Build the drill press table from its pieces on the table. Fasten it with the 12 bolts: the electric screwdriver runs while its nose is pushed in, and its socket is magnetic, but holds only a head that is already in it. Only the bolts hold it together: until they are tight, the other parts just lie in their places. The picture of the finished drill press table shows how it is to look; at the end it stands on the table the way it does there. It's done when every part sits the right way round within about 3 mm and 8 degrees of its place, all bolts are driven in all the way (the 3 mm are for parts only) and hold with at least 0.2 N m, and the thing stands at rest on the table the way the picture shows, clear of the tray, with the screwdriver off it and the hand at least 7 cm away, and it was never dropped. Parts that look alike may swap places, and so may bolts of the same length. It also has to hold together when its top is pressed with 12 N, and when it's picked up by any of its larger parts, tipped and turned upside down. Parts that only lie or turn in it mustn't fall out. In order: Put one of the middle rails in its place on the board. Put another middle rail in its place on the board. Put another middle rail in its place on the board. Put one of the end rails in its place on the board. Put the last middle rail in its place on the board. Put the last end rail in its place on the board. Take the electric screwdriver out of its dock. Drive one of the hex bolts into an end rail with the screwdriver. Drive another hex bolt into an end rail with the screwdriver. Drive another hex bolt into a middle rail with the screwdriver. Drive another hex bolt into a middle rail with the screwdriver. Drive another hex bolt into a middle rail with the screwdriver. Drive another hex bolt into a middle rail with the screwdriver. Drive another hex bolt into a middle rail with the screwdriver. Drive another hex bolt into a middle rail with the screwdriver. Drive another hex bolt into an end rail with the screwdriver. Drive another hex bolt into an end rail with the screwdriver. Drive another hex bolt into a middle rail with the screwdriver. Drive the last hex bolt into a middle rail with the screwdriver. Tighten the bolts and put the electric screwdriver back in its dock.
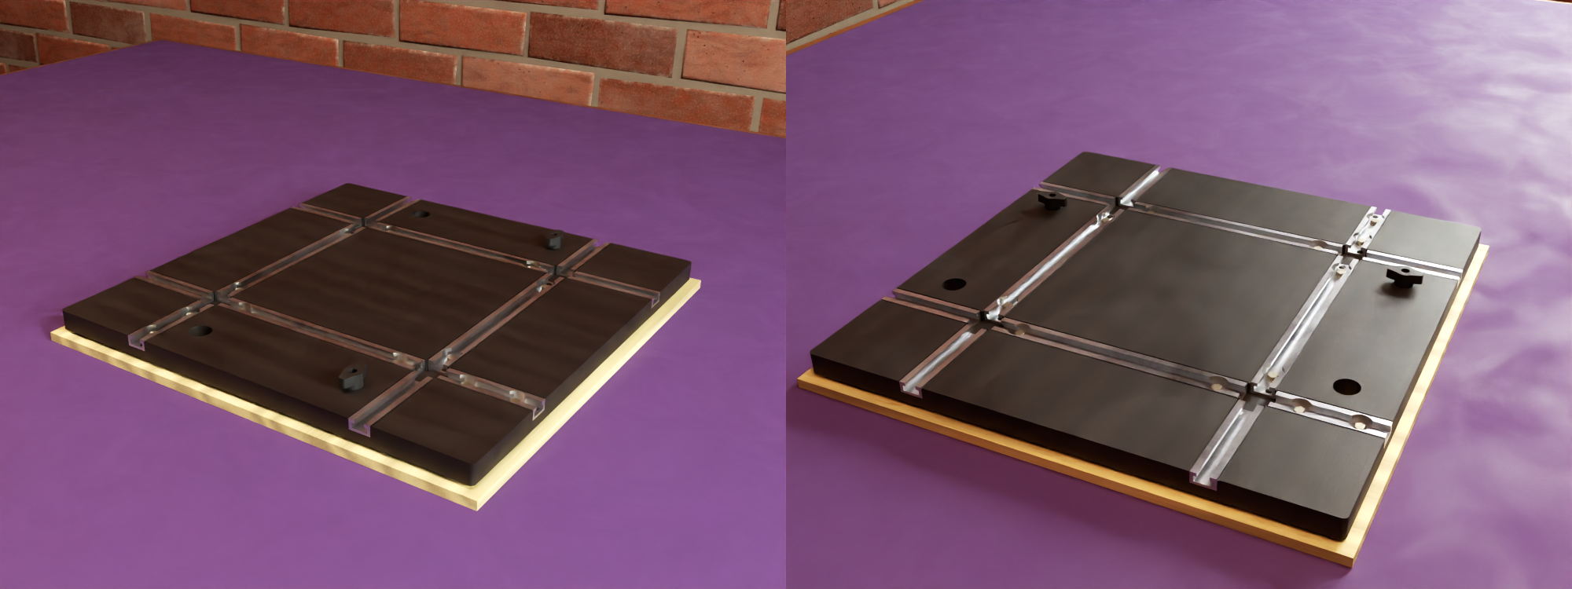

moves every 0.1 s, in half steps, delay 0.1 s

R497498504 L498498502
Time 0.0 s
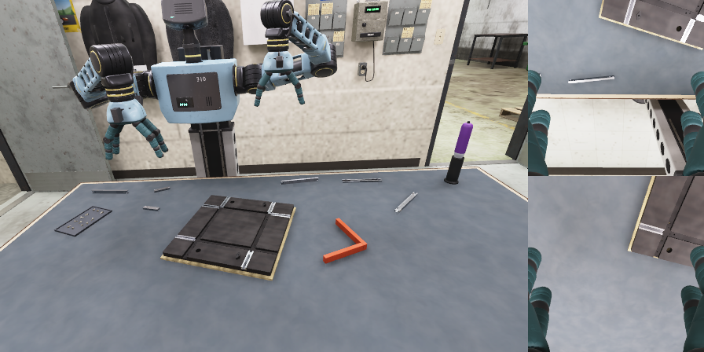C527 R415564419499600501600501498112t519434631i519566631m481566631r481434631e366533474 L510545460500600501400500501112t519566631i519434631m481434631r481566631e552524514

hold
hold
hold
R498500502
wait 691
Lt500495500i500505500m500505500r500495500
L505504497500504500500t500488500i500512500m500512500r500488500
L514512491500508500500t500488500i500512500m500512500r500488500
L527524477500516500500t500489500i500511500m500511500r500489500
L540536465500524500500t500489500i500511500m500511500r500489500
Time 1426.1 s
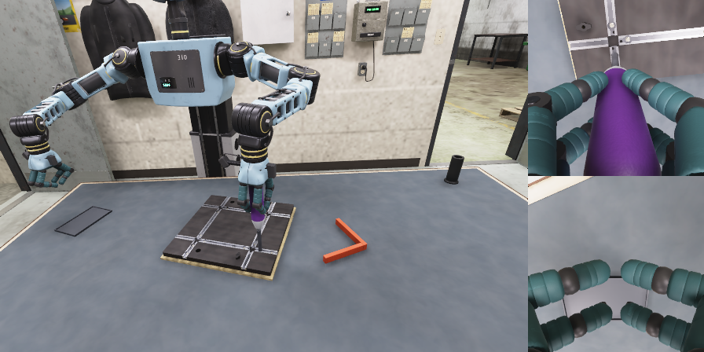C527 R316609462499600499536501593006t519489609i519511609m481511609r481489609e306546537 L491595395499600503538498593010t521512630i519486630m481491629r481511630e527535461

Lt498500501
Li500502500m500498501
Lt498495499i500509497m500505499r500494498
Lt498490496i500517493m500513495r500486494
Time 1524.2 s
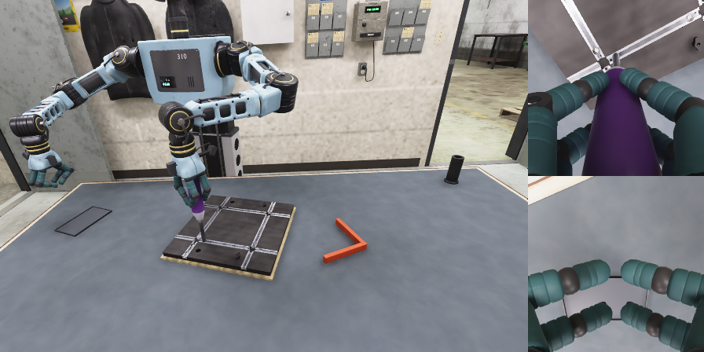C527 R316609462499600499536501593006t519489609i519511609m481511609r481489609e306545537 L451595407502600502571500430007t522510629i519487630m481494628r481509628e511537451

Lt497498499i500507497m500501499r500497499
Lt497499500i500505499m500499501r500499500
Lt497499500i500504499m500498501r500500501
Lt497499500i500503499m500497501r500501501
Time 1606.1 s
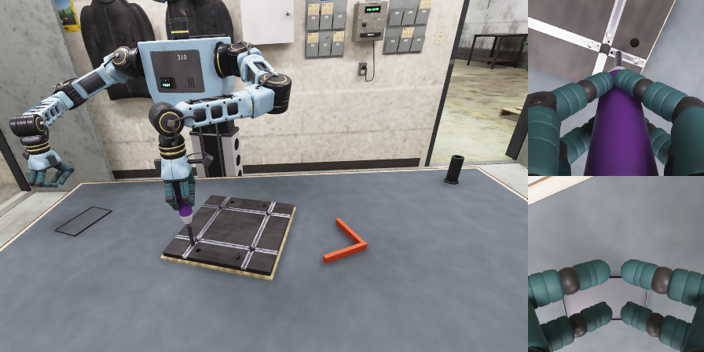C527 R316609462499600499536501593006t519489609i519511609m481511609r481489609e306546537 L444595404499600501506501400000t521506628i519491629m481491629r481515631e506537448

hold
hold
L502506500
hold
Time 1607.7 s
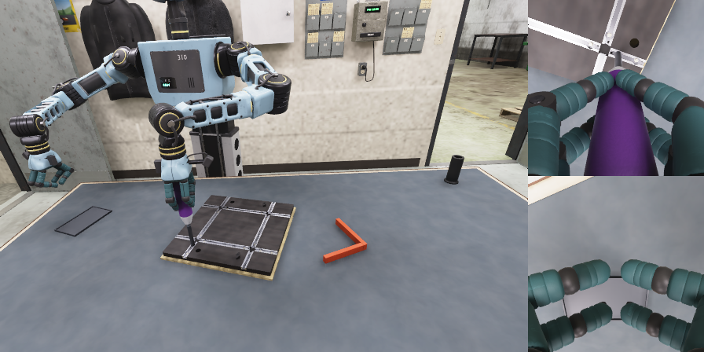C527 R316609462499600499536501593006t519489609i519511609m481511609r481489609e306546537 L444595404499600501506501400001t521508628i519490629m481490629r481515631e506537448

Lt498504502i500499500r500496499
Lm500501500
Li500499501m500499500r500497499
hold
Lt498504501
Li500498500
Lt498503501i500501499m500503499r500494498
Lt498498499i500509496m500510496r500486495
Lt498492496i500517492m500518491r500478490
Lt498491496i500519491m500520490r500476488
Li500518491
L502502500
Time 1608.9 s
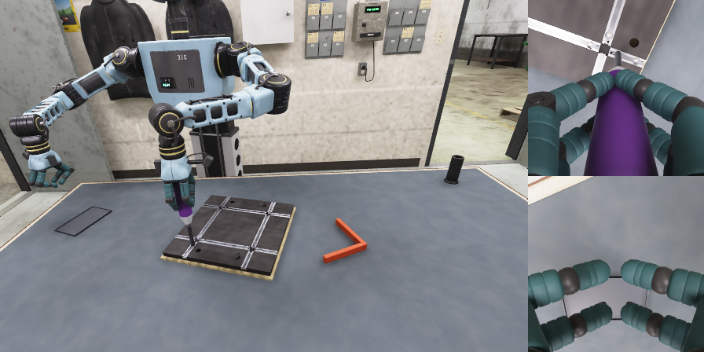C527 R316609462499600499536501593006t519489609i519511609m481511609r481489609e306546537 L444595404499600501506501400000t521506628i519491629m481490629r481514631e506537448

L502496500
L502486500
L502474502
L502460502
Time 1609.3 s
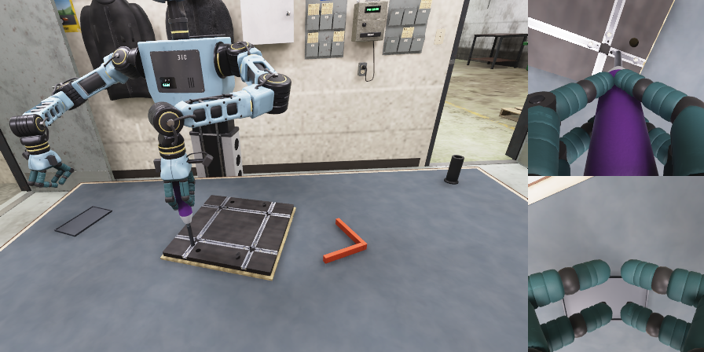C527 R316609462499600499536501593006t519489609i519511609m481511609r481489609e306546537 L444595404500600501506501400000t521506628i519491629m481491629r481514631e506537448

L502446502
L501450504
L502462502
L502478502
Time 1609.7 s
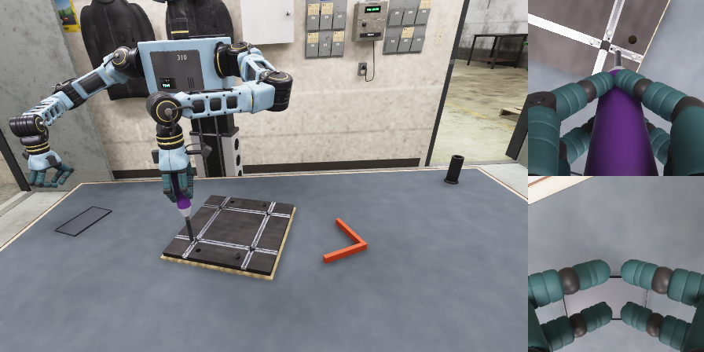C527 R316609462499600499536501593006t519489609i519511609m481511609r481489609e306545537 L444588404499600501506501400000t521506628i519491629m481491629r481514631e507535448

hold
L502494502
hold
hold
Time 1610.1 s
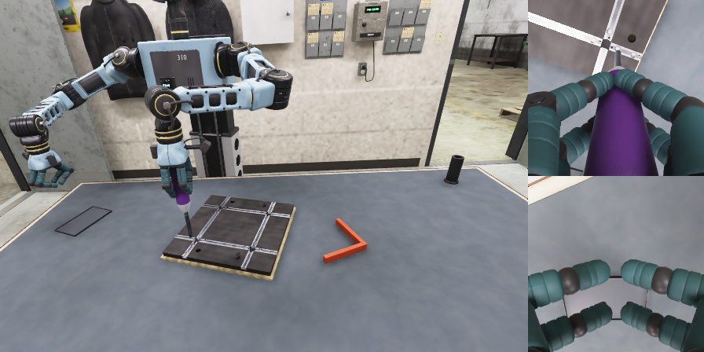C527 R316609462499600500536501593006t519489609i519511609m481511609r481489609e306546537 L444586404499600501506501400000t521506628i519491629m481491629r481514631e507534448

hold
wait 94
L502490502
L502480502
L502468502e497482495
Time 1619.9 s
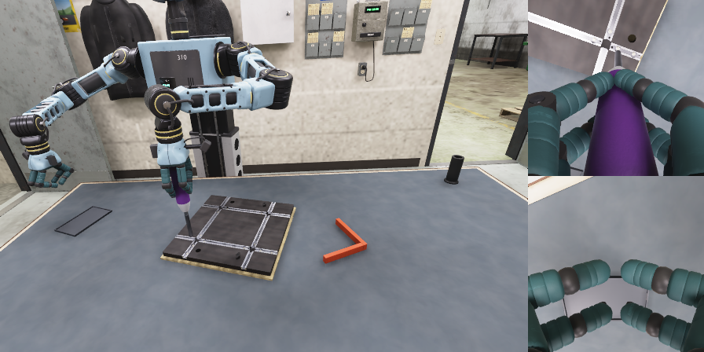C527 R316609462499600499536501593006t519489609i519511609m481511609r481489609e306546537 L444585404500600501506501400000t521506628i519491629m481491629r481514631e507534448

L502460502
L502456502
L502460502
L502466502
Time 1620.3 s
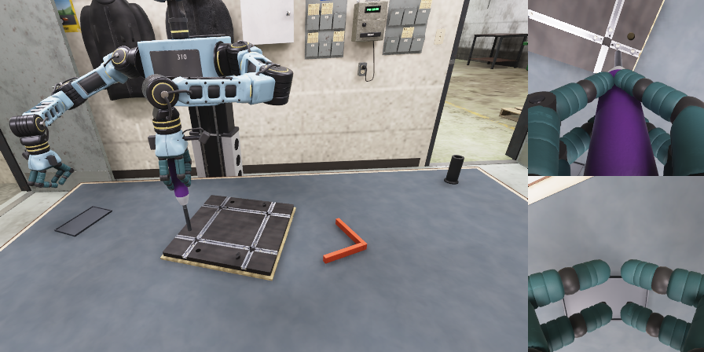C527 R316609462499600499536501593006t519489609i519511609m481511609r481489609e306545537 L444579404499600501506501400000t521506628i519491629m481491629r481514631e507531447

hold
hold
hold
hold
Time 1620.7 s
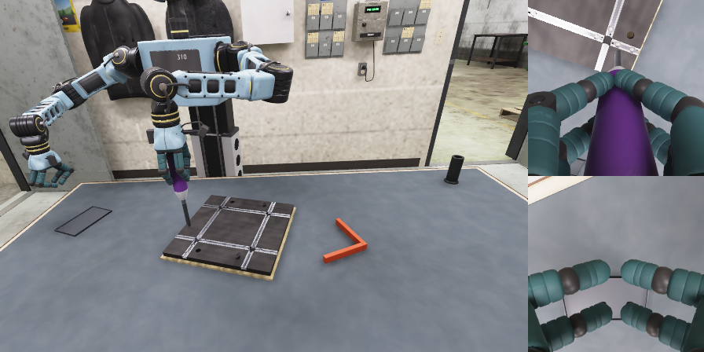C527 R316609462499600499536501593006t519489609i519511609m481511609r481489609e306545537 L444576404499600501506501400000t521506628i519491629m481491629r481514631e507530447

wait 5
B500502502
B499509510
B498522524
L510498500 B496536539
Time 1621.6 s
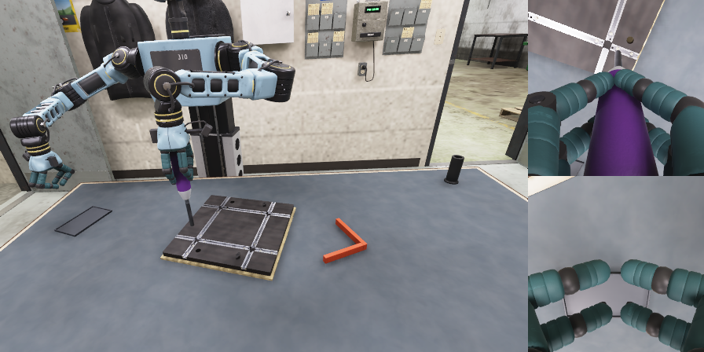C527 R319610459500600499534501594006t519489609i519511609m481511609r481489609e308545535 L448576404500600501508501400000t521506628i519491629m481491629r481514631e509529448

B494547551
B492555560
B492559565
B492560565
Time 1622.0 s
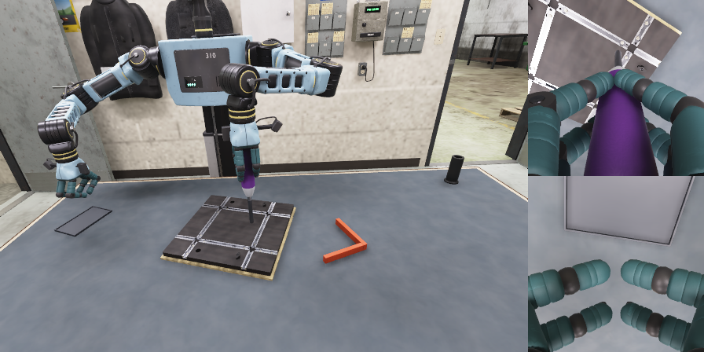C527 R357609439499600499518501598006t519489609i519511609m481511609r481489609e329545515 L494577406499600501524502403000t521506628i519491629m481491629r481514631e542530458

B492556562
B493549555
B495540544
B497528530
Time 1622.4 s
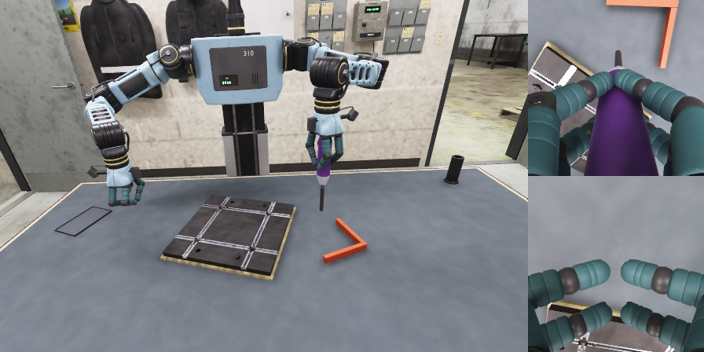C527 R400609426499600499500501600006t519489609i519511609m481511609r481489609e360545494 L541576417499600501540501409000t521506628i519491629m481491629r481514631e580529477

B499514515
B501508509
B505514516
B509527530
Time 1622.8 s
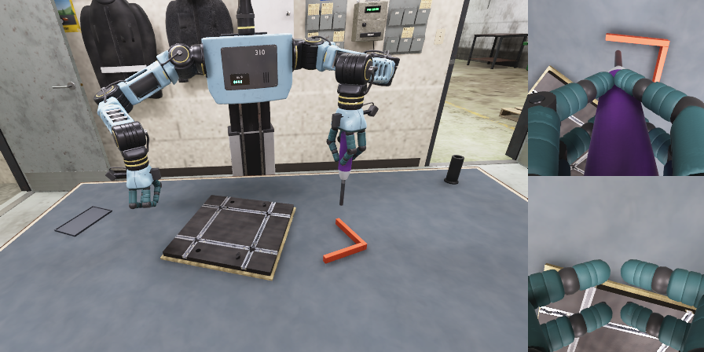C527 R412610423500600499495501600006t519489609i519511609m481511609r481489609e372545488 L552576421499600501545501411000t521506628i519491629m481491629r481514631e592529485

B512541544
B514551555
B515557562
B516559564
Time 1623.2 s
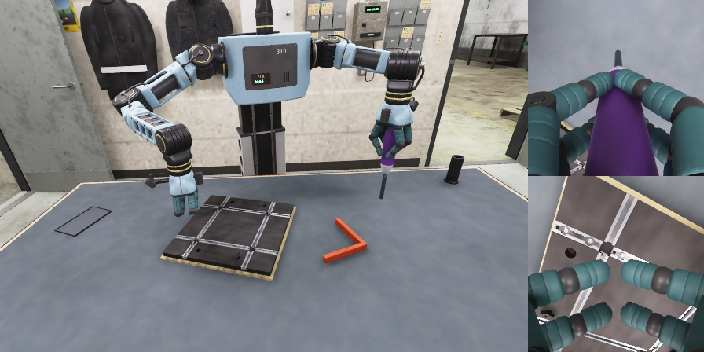C527 R450609411499600499481501598006t519489609i519511609m481511609r481489609e397546472 L590577429499600501557502418000t521506628i519491629m481491629r481514631e615530497

B515557562
B514551556
B512543548
B509532536
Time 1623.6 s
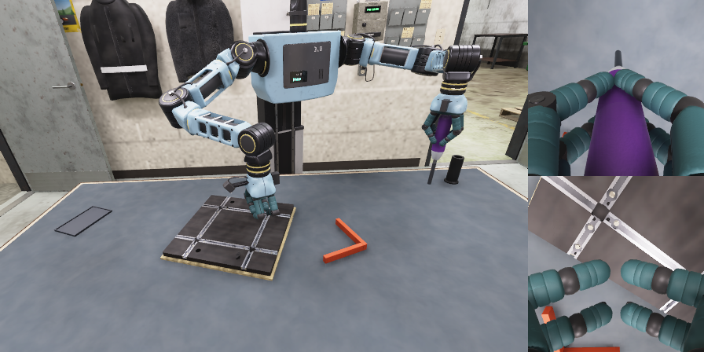C527 R498609405499600499464501593006t519489609i519511609m481511609r481489609e436545455 L633576447498600500571501430000t521506628i519491629m481491629r481514631e647529519

B505519521
hold
hold
hold
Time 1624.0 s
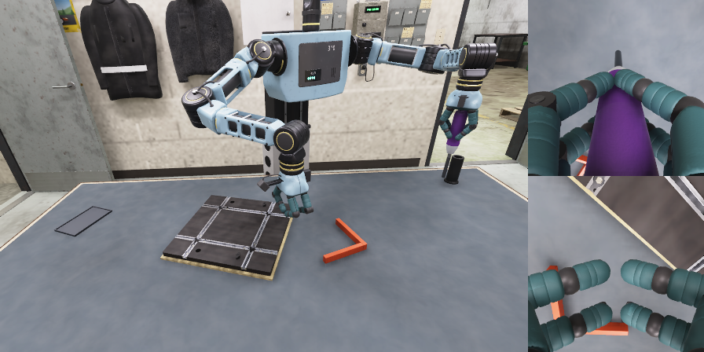C527 R513609405499600499459501591006t519489609i519511609m481511609r481489609e452545450 L645576455498600500575501434000t521506628i519491629m481491629r481514631e658529529

hold
hold
hold
hold
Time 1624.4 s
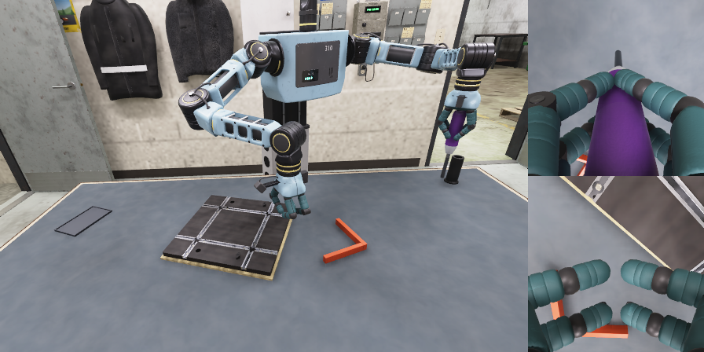C527 R512609404500600499459501591006t519489609i519511609m481511609r481489609e452545450 L644576454499600501575501434000t521506628i519491629m481491629r481514631e657529529

hold
hold
hold
hold
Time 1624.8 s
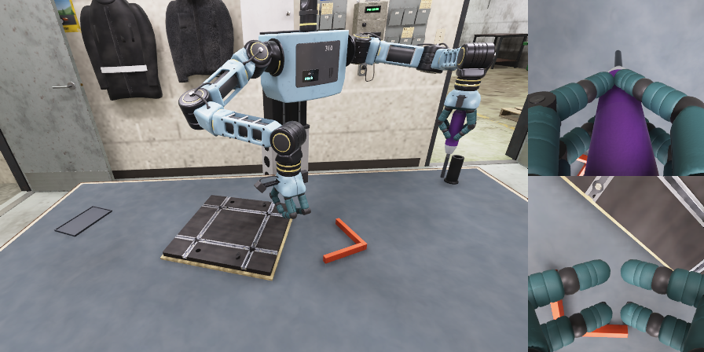C527 R512609404500600499459501591006t519489609i519511609m481511609r481489609e452545450 L644576454499600501575501433000t521506628i519491629m481491629r481514631e657529529

hold
hold
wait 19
L506494511500498500500
L514488519
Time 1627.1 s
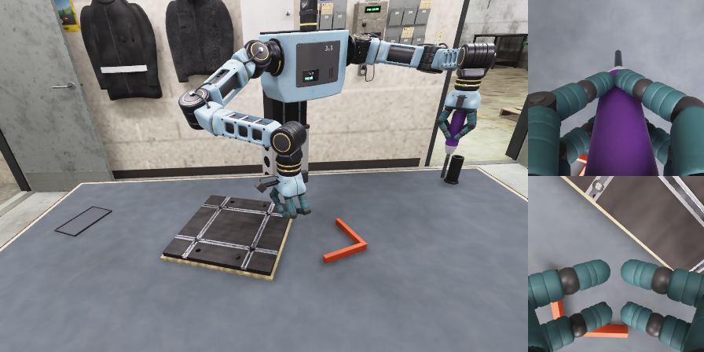C527 R512609404500600499459501591006t519489609i519511609m481511609r481489609e452545450 L644576454499600501575501433000t521506628i519491629m481491629r481514631e657529529

L528482534500494500500
L541476547500492500500
L556468565500488500500
L568460578500486500500
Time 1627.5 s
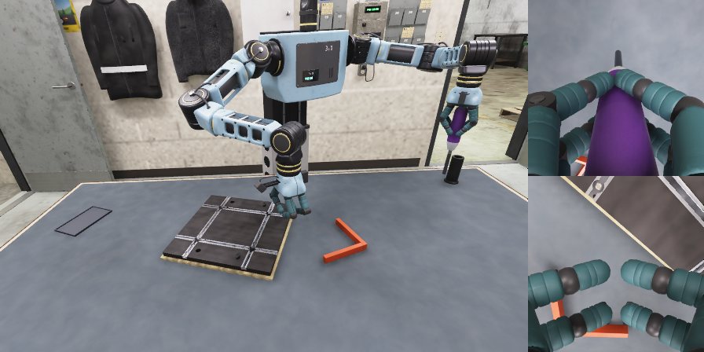C527 R512609404500600499459501591006t519489609i519511609m481511609r481489609e452545450 L648574458499600501576501436000t521506628i519491629m481491629r481514631e659529533

L578458586500484500500
L583458591500482500500
L582462589500482500500
L578468586500484500500
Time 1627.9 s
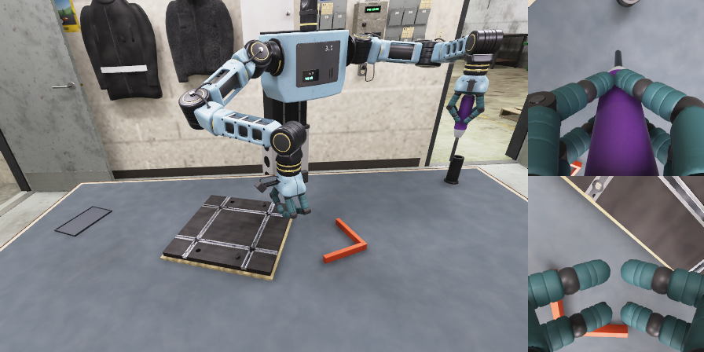C527 R512609405500600499459501591006t519489609i519511609m481511609r481489609e452545450 L660568471499600500582501442000t521506628i519491629m481491629r481514631e663526547

L566482573500486500500
L553496560502488500500
L534510542
L521518527
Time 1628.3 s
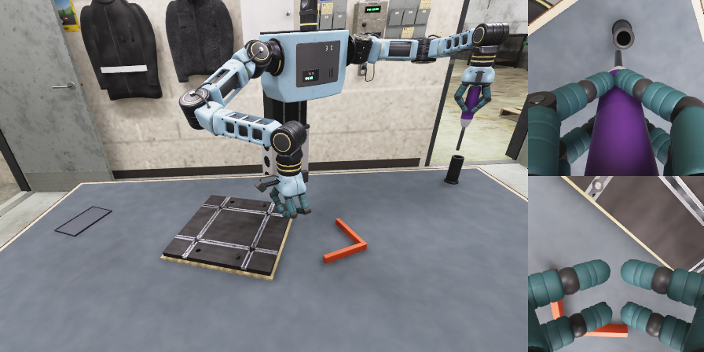C527 R512609405500600499459501591006t519489609i519511609m481511609r481489609e452545450 L672565484498600499586501450000t521506628i519491629m481491629r481514631e664524559

L510522512500498500500
L503518505
L498510502
L498504502
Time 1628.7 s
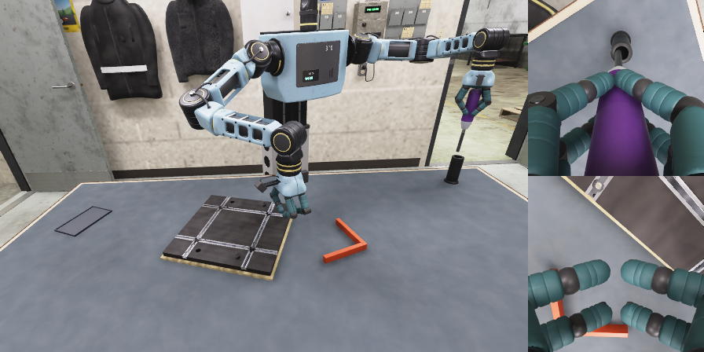C527 R512609404500600499459501591006t519489609i519511609m481511609r481489609e452545450 L675569487498600500587502451000t521506628i519491629m481491629r481514631e664524562

hold
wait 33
L498496502
L498498500
L500500498
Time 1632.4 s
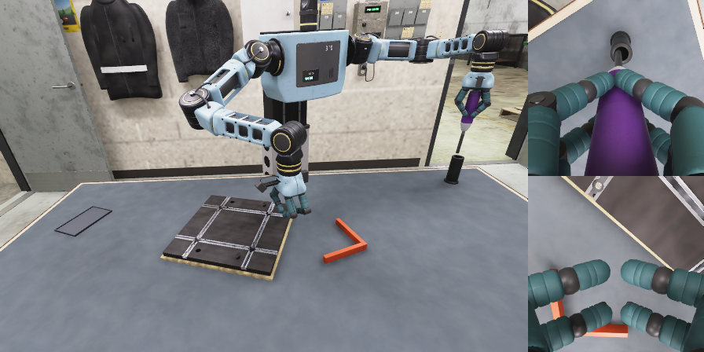C527 R512609405500600499459501591006t519489609i519511609m481511609r481489609e452545450 L675570487498600500587502451000t521506628i519491629m481491629r481514631e664525562

L501506496
L501514494
L501526494
L499536496498500498500
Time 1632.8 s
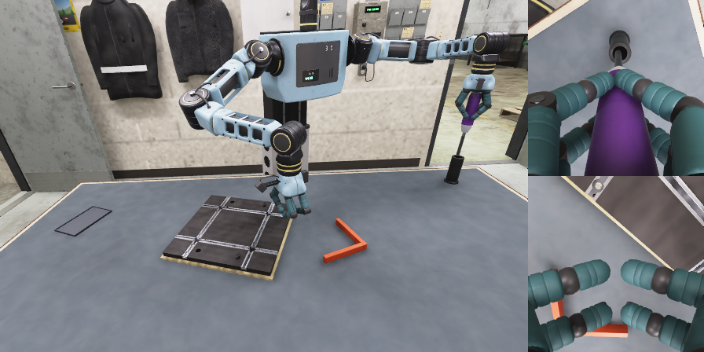C527 R512609405500600499459501591006t519489609i519511609m481511609r481489609e452545450 L675572486498600500587502451000t521506628i519491629m481491629r481514631e664525561

L498548500
L498558502e500508500
L500566502
L500568502
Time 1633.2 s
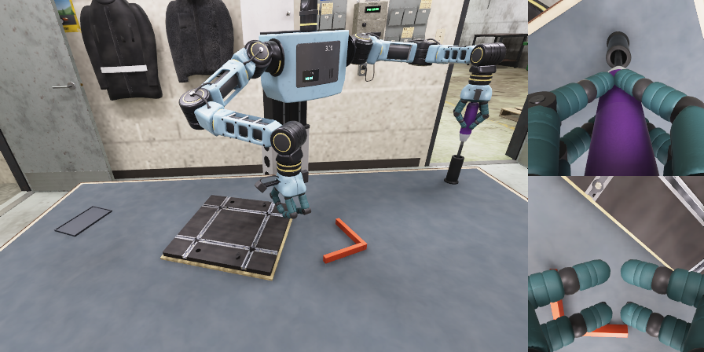C527 R512609405500600499459501591006t519489609i519511609m481511609r481489609e452545450 L675581485499600500587501451000t521506628i519491629m481491629r481514631e664527561

L500564502500500500500
L497556504
L497542504
L498530502
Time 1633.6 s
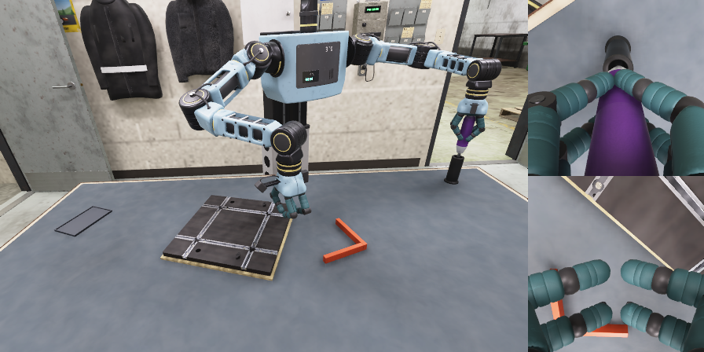C527 R512609404500600499459501591006t519489609i519511609m481511609r481489609e452546450 L675592485498600500587501451000t521506628i519491629m481491629r481514631e663529561

L498520502
L498514500
hold
L498500502
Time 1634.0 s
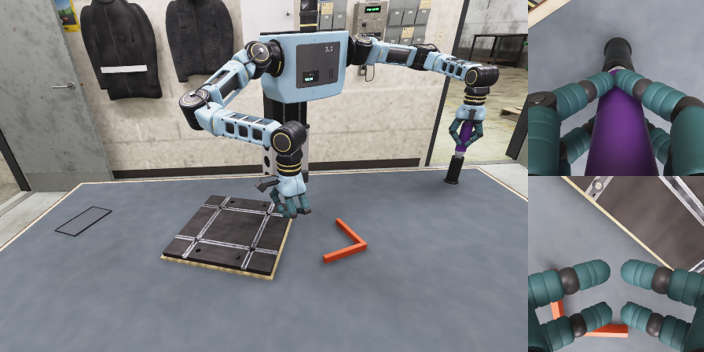C527 R512609405500600499459501591006t519489609i519511609m481511609r481489609e452546450 L675596485499600500587501451000t521506628i519491629m481491629r481514631e663531560

hold
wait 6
L498498502t498493496i500517491m500517491r500477489
Lt498501499i500507496m500507496r500487494
Lt498518502i500487501m500487501r500508499
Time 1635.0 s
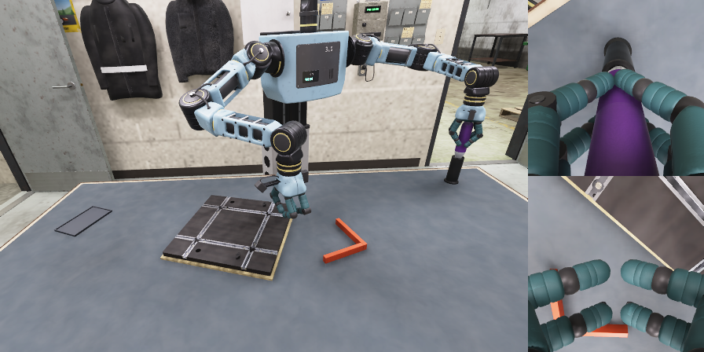C527 R512609405500600499459501591006t519489609i519511609m481511609r481489609e452546450 L675596485499600500587501451000t521506628i519491629m481491629r481514631e663531560

Lt498526503i500473502m500473502r500522500
Lt498529503i500470502m500470502r500524500
Lt498524501m500480501r500522500
Lt499510500i500491500m500491500r500509500
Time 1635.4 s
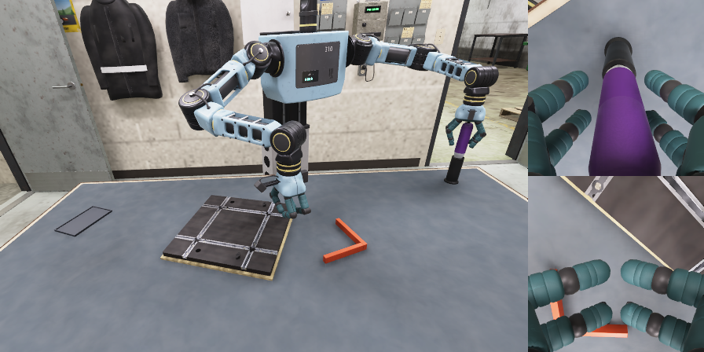C527 R512609405500600499459501591006t519489609i519511609m481511609r481489609e452546450 L675596485499600500587501451050t519533631i519467631m481467632r481534631e663531560

L500500502t499502500r500502500
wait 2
L500498502t500499500
L500490502
L500478502
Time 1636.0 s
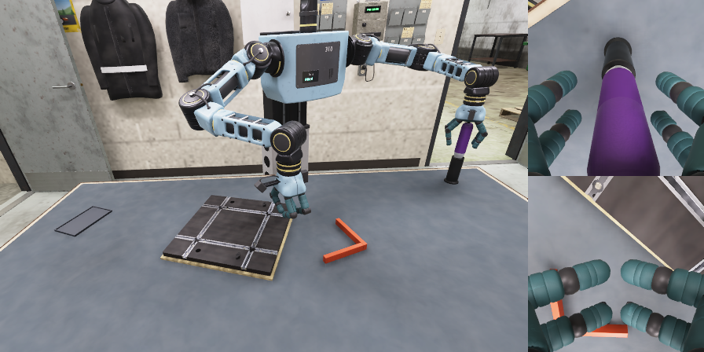C527 R512609405500600499459501591006t519489609i519511609m481511609r481489609e452546450 L675596485499600500587501451060t518538631i519462631m481462631r481539631e663531560

L499458504
L499440504
L499420504
L498406502
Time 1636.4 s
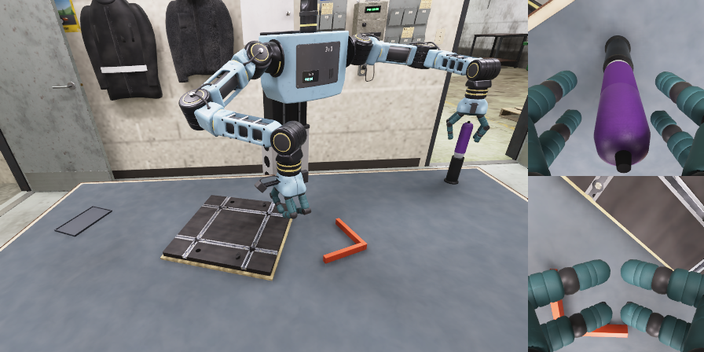C527 R512609405500600499459501591006t519489609i519511609m481511609r481489609e452546450 L675589485499600499587501451060t518538631i519462631m481462631r481539631e663529561

L498398502
L500396500
L500406502
L500420502
